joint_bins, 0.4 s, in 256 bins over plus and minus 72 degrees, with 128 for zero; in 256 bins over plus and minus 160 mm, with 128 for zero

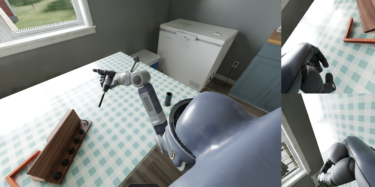R joints 43 27 -23 110 49 -69 127, 580 -243 271, 75 60 26, 47 -20 -86, 2, tips 15 20 127, 20 32 115, 6 43 77, -10 38 75, -22 36 74. L joints 52 41 -11 95 47 -113 -45, 444 400 142, 0 0 -100, -86 50 0, 5, tips 17 -32 106, 18 -62 108, 6 -43 74, -10 -40 66, -21 -39 60. Torso joints 503. Base. Head -45 45. Camera 91 -57 607, 50 -50 -71, -71 -71 0

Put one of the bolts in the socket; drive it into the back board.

115 133 121 126 113 134 148 0 128 128 128 128 128 128 128 128 128 128 128 128 128 128 128 128 128 128 128 128 128 128 14 128 128 128 128 128 128 128 128 128 128 128 128 128 128 128 128 128 128 128 128 128
